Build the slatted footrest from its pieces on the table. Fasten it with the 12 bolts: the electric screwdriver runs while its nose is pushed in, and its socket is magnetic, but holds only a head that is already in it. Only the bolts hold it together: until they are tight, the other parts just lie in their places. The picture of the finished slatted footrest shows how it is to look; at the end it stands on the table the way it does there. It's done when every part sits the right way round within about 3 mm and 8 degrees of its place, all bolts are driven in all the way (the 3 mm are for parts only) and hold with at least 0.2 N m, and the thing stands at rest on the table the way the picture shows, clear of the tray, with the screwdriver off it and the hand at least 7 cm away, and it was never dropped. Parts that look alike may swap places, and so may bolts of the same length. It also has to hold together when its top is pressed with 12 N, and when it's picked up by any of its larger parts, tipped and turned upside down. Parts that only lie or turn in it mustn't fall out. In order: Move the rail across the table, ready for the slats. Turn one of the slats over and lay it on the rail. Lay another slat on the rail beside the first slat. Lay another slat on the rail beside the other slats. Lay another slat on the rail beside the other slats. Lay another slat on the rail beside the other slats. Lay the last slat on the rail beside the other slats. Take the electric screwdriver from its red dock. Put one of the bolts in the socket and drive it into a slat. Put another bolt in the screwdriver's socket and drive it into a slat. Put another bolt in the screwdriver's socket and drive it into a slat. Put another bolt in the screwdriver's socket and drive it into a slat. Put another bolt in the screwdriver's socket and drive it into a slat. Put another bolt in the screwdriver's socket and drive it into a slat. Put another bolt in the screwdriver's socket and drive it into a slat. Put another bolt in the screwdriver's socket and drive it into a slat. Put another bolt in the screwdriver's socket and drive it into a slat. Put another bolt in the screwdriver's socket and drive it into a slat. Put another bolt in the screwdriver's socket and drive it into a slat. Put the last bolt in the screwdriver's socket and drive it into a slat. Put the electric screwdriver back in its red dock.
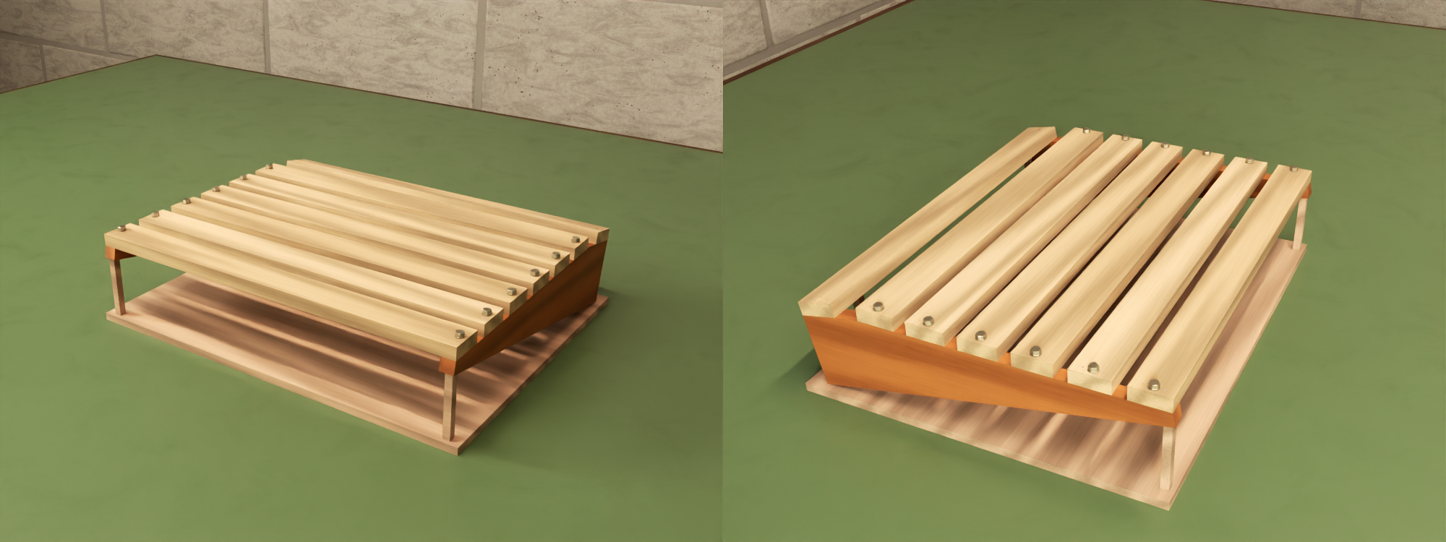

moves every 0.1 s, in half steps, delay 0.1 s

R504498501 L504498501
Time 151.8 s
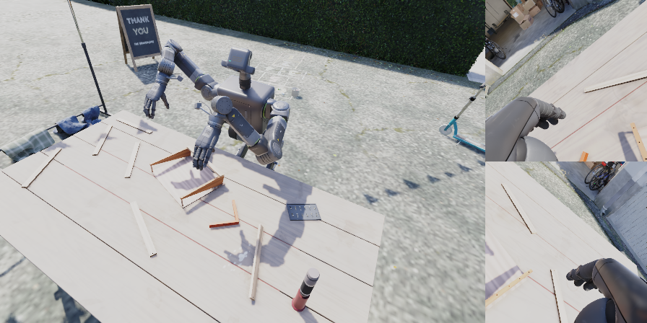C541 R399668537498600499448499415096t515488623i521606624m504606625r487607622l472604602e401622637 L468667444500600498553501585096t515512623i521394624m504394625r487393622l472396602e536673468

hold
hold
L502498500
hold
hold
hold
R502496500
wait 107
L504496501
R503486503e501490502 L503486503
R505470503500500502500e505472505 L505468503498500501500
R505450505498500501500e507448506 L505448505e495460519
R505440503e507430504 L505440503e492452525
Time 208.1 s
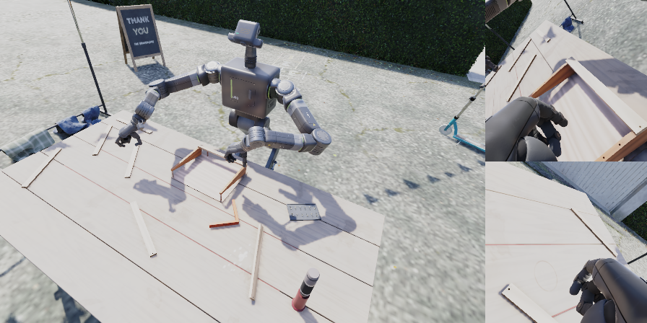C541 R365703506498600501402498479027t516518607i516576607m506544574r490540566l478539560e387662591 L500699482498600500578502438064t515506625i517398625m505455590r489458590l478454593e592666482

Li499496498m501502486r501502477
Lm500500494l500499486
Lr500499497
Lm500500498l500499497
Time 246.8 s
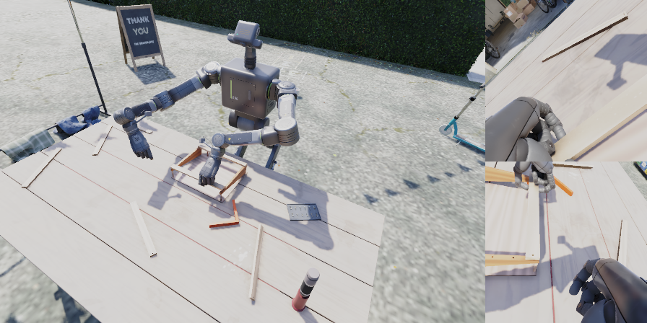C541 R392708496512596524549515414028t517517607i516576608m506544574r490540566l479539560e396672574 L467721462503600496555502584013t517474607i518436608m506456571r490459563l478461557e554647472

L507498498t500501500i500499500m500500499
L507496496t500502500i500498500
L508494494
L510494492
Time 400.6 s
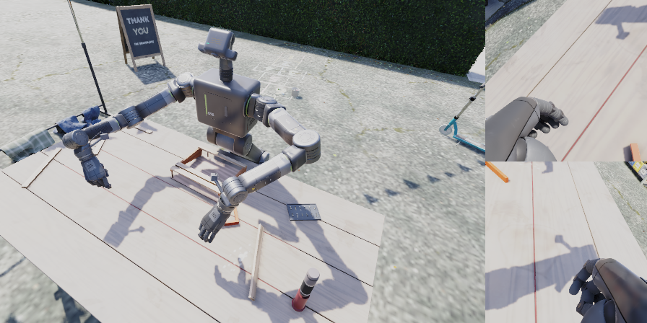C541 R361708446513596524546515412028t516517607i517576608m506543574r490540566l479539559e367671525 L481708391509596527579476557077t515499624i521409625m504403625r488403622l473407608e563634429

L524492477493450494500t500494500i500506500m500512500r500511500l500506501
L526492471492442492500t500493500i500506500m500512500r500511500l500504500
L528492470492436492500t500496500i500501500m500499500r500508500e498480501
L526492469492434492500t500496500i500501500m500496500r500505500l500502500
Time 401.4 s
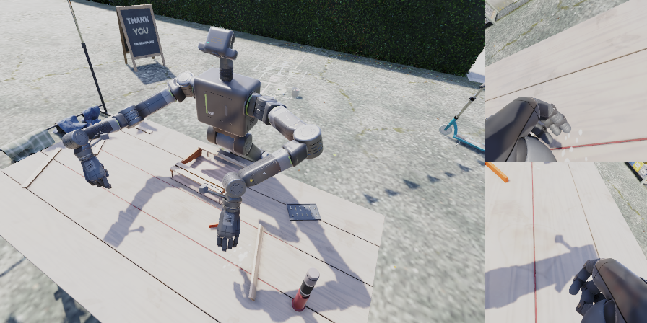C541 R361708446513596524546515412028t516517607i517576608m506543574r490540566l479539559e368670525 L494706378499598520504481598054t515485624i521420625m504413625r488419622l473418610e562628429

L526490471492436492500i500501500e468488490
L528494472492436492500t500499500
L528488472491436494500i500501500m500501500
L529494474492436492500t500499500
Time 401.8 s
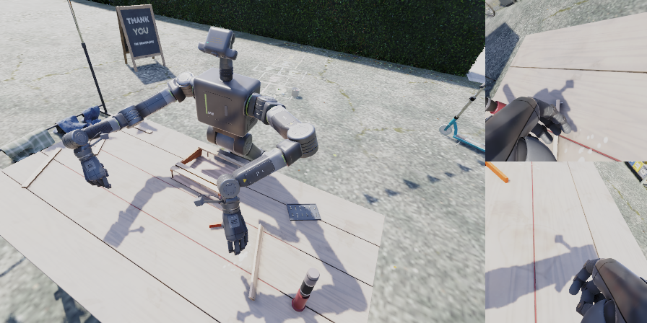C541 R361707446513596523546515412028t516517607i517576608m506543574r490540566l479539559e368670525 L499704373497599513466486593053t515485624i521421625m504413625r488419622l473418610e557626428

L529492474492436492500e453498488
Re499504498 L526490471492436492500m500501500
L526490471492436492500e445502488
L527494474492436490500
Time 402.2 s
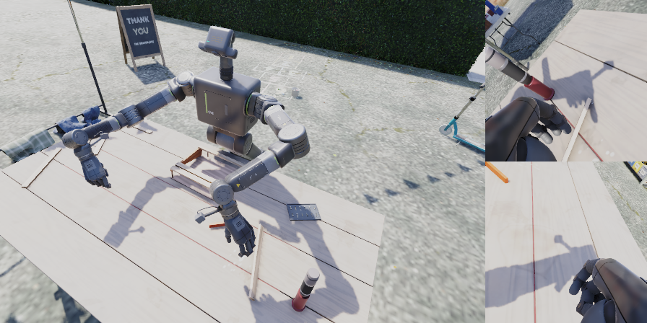C541 R361708447514596524546515412028t516517607i517576608m506543574r490540566l479539559e368671525 L506703367498600506425494565051t515484624i521421625m504414625r488419622l473418610e547628425

L523486473492442492500
L522496479493450494500
L517496484495464497500
L511496490497476497500
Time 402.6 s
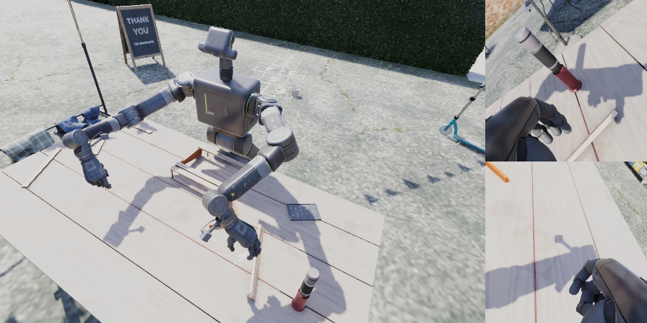C541 R361708446513596524546515412028t516517607i517576608m506543574r490540566l479539559e368670525 L510702362501600501406501535051t515484624i521421625m504414625r488419622l473418610e538630424

L507496498499488498500
L502498500
hold
hold
hold
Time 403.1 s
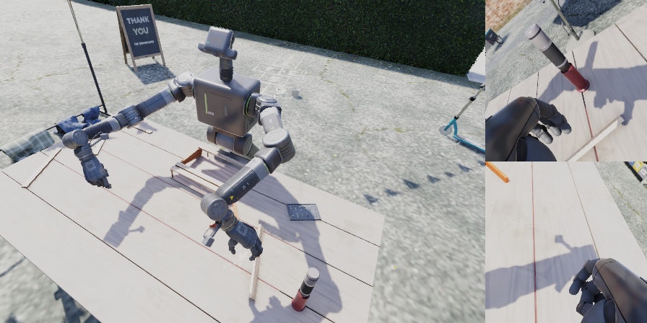C541 R361708446513596524546515412028t516517607i517576608m506543574r490540566l479539559e368670525 L511702362502600501405502530051t515484624i521421625m504414625r488419622l473418610e537630424

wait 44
Lt500499500i500501500r500501500l500501500
L505502505t500493499i500504500m500502500
L511510513t501485497i500508499m500504499r500502500l500502500
L523524524t502476495i500513498m500507499
L532538537t500504501i500499500m500503500l500499500e536504503
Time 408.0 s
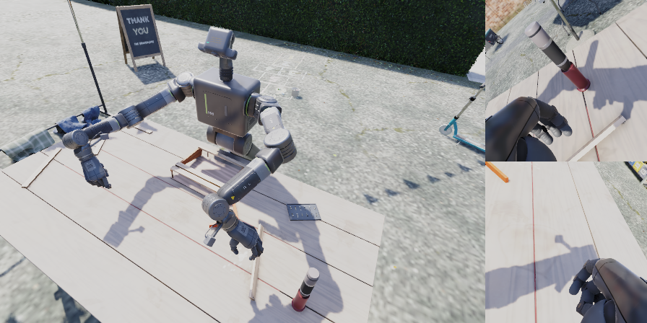C541 R361708446513596524546515412028t516517607i517576608m506543574r490540566l479539559e368670525 L513704364502600501405502530032t516470622i521429624m504418625r488421622l473419610e540631424

L541552550i500495501m500504500r500502500l500502500
L548562562m500501501e562522507
L548568562
L544564554t500501500l500499500
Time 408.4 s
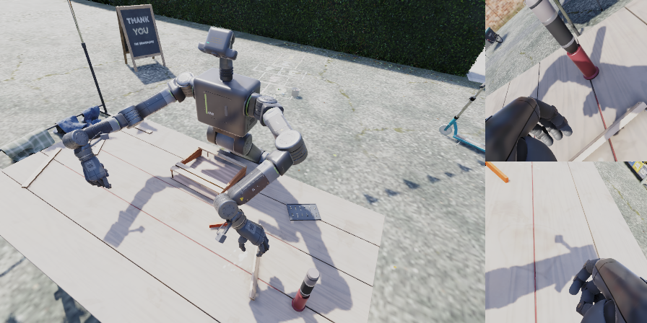C541 R361708447514596524546515413028t516517607i517576608m506543574r490540566l479539559e367672525 L522717375502600501405502530043t515481624i521425625m504421625r488423622l472421610e551635425

L533556541500502500500t500499500m500501500r500502500l500502500
L525558531t500493499i500503500m500502499e519534505
L512552517t501486498i500507499m500504499e510542502
L504544507t501479495i500511498m500506499
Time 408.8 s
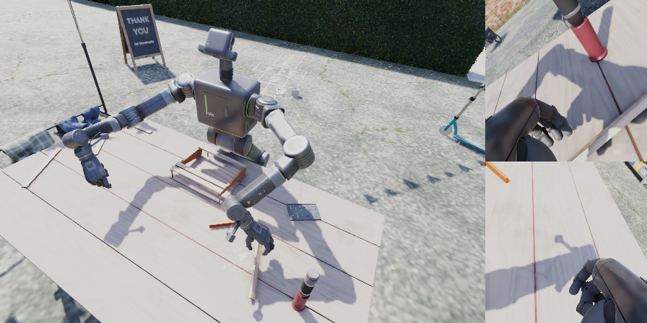C541 R361707447513596524546515412028t516517607i517576608m506543574r490540566l479539559e367671525 L527727380502600501405502531039t515478624i521426625m504422625r488424622l472423610e556638426

L501532502t500506500i500498500m500503500
L500518500t499512502
L500508502t499517503m500499501
Lt500507501
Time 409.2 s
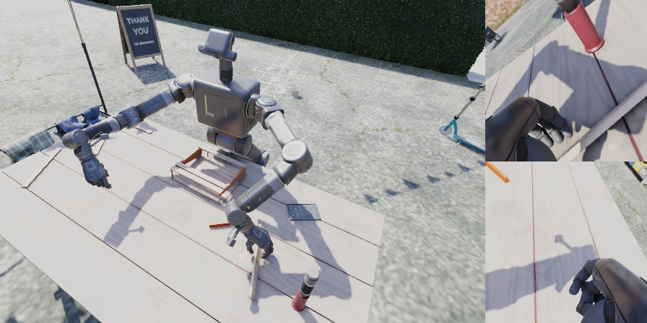C541 R361708446513596524546515412028t516517607i517576608m506543574r490540566l479539559e367671525 L527733381502600501405502531036t515477624i521427625m504426625r488425622l472423610e556644426

L500498502t500502500
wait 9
Lt500495500i500505500m500505500r499506500l500504500
Li500509500l500509500
Li500504500m500505500r500506500l500504500
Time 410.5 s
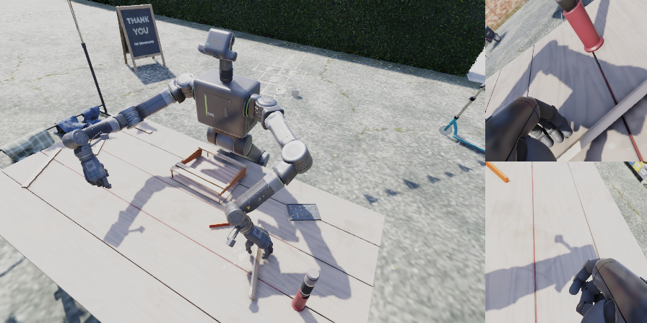C541 R361708446513596524546515412028t516517607i517576608m506543574r490540566l479539559e367671525 L527733381502600501405502531036t515479624i521428625m504428626r487428622l472425610e555644426

Lt500496500i500504500m500506500r500505500l500504500
Li500502500l500502500
Lt500497500i500503500
Lt500498500i500501500
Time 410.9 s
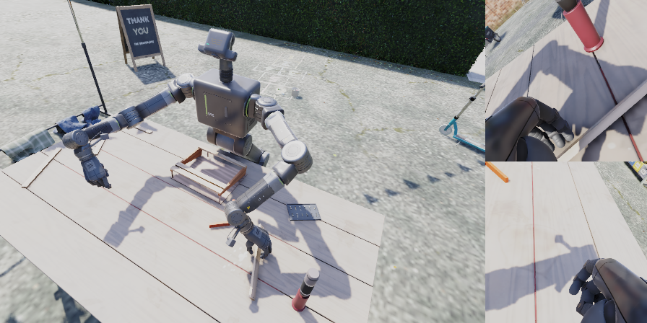C541 R361708446513596524546515412028t516517607i517576608m506543574r490540566l479539559e367671525 L527733381502600501405502531025t515475624i521434625m504434626r487434622l472431610e555644426

Lt501486496i500507498m500504498
Lt502476492i500512496m500508497r500506500l500507500
Lt504466485i499519494m500511496
Lt504471485i499518493m500509496r500506500
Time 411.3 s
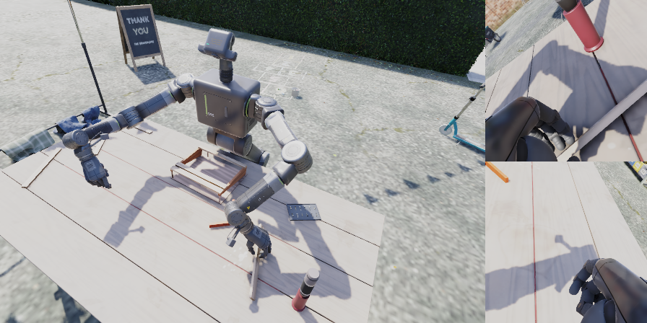C541 R361708446513596524546515412028t516517607i517576608m506543574r490540566l479539559e367671525 L527733381502600501405502531010t516463621i521439624m504438624r487435622l472433610e555644426

Lt503476488i499520492m500510496r500504500l501503500
Li499522490m501512495r500504499l500503500
Lt503477488i499523490m501513495r501508497
Lt504475487i501523490l500503500
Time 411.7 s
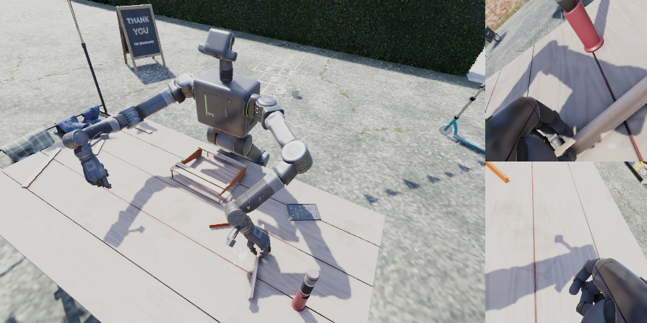C541 R361708446513596524546515412028t516517607i517576608m506543574r490540566l479539559e367671525 L527733381502600501405502531003t516458620i519439624m504440624r487440622l472439610e555644426

Lt504474486r501506498
Lt503473486i501522491r501504498
Lr500502499
Li504522490
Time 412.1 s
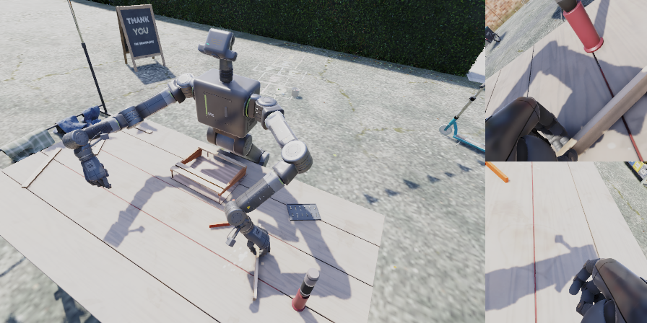C541 R361708446513596524546515412028t516517607i517576608m506543574r490540566l479539559e367671525 L527733381502600501405502531002t516459621i516441624m504442624r488444621l472442610e555644426

hold
Lt502473485
hold
Lr500501500
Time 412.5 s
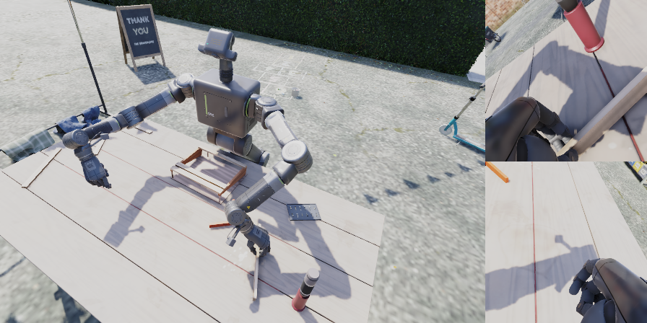C541 R361708447513596524546515412028t516517607i517576608m506543574r490540566l479539559e367671525 L527733381502600501405502531002t517459621i519441624m504442624r487444621l472442610e555644426

hold
Lt501473486
L500496500r500502499
L500492500t500473486
L495478503m501511495
L486462507
L472440512r501501500
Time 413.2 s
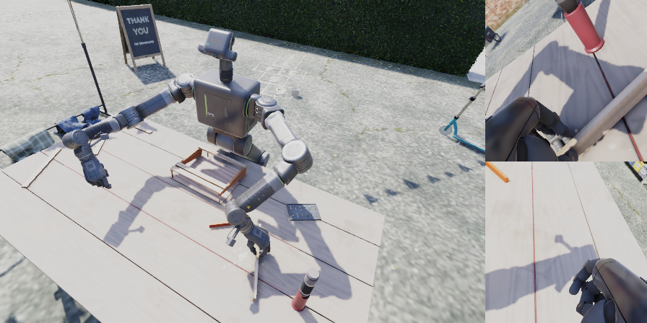C541 R361708446513596524546515412028t516517607i517576608m506543574r490540566l479539559e367671525 L527732381502600501405502531002t517459621i519441624m504442624r487444621l472442610e556643426

R501498502500502500500 L459424516m500511494
R502494500503508497500 L448412520
R502488500506514493500 L443408523t499473486
R505480497511524488500 L438408526499504498500e470458495
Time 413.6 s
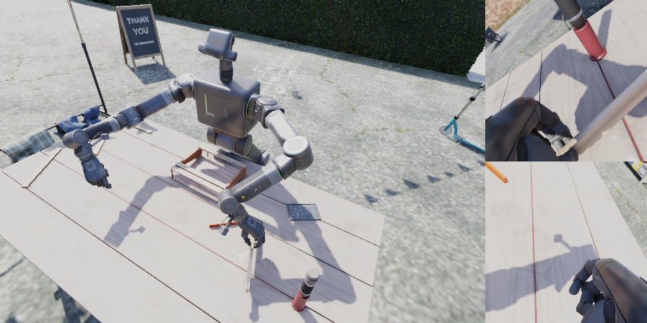C541 R361707446515596524543516411028t516517607i517576608m506543574r490540566l479539559e367671525 L518716384502600500405502531002t517459621i519441624m504443624r488444621l472442610e554636426

R509474496515534483500 L434412527497510497500
R513470497517542480500 L431430528493520494500
R513464497520546478500 L427444529490530491500
R513466497522548479500e500488500 L424464530486540488500e446474495
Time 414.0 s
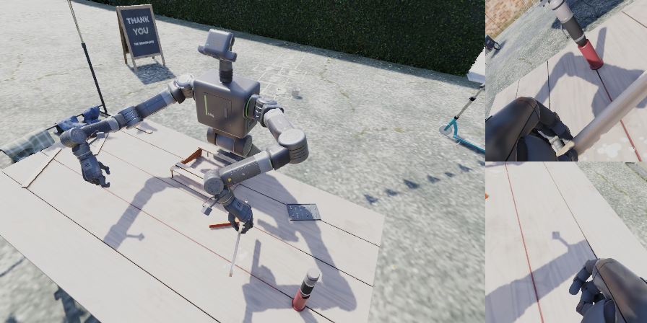C541 R363703446530591528526520406028t516517607i517576608m506543574r490540566l479539559e367670524 L506701388504600498407505538002t517459621i519441624m504443624r488444621l472442610e549630425

R515466498522550477500 L418474531483550485500
R515466500520548476500 L417482535481554485500t499474486
R514468501520548476500 L417484537479558484500i500523489
R512466501522548477500 L419482535479558484500m501512493e437480503
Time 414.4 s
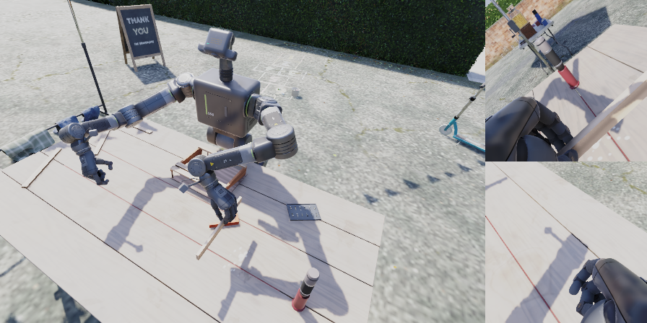C541 R367695445556579526495534406028t516517607i517576608m506543574r490540566l479539559e367669525 L488695394511598482428520567002t517459621i519441624m504443624r488444621l472442610e535625424

R513468499522550477500e497502512 L421482534479558484500i500522489
R515468500520550476500 L423482534481556485500i497520491e440478508
R516474500522550477500e495514511 L423488534481556485500r500503499
R515460498520548478500 L420478531481556485500i503523489e443474515
